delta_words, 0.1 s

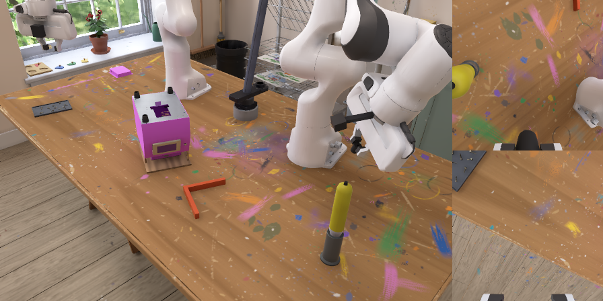R -584 407 1281, 0 100 -1, 96 0 -29, 36. L 291 444 721, -29 91 30, -18 -36 92, 19. Camera 735, 0 54 84, 100 0 0

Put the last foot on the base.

R right 0 L left 49 up 20 near 3 tipaway 4 tipleft 4 close 19
